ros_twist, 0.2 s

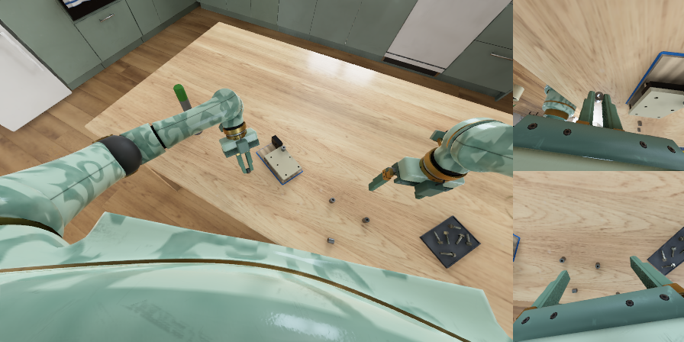R 373 -320 141, 0 0 -100, 0 -100 0, 110. L 406 98 56, -42 -32 -85, 60 -80 0, 15. Base. Camera 125 12 602, 45 9 -89, 19 -98 0

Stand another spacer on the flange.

right_twist: {linear: {x: 0.000, y: 0.000, z: 0.000}, angular: {x: 0.00, y: 0.00, z: 0.00}}
right_gripper: {position: 0.110}
left_twist: {linear: {x: 0.037, y: -0.075, z: 0.032}, angular: {x: 0.38, y: -0.57, z: -0.23}}
left_gripper: {position: 0.000}
cmd_vel: {linear: {x: 0.000, y: 0.000}, angular: {z: 0.00}}
